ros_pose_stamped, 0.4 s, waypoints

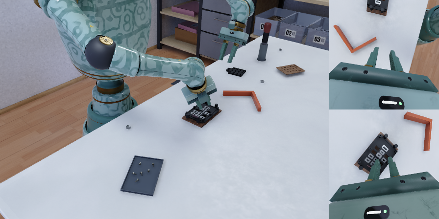R 484 53 825, -7 51 -86, 55 74 39, 24. L 412 302 901, 0 -42 -91, -100 1 0, 32. Base. Camera 1016 -773 1446, -55 62 -55, 75 66 0
right_pose: {position: {x: 0.4843, y: 0.0529, z: 0.8248}, orientation: {x: -0.267, y: -0.926, z: -0.243, w: 0.106}}
right_gripper: {position: 0.0237}
left_pose: {position: {x: 0.4124, y: 0.3018, z: 0.9011}, orientation: {x: 0.688, y: -0.692, z: 0.153, w: 0.154}}
left_gripper: {position: 0.0320}
base: {forward: 0.0000, left: 0.0000, turn_left: 0.000}

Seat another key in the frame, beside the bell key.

right_pose: {position: {x: 0.4749, y: 0.0615, z: 0.8243}, orientation: {x: -0.110, y: -0.987, z: -0.114, w: 0.028}}
left_pose: {position: {x: 0.4124, y: 0.3017, z: 0.9011}, orientation: {x: 0.688, y: -0.692, z: 0.153, w: 0.154}}
base: {forward: 0.0000, left: 0.0002, turn_left: 0.000}
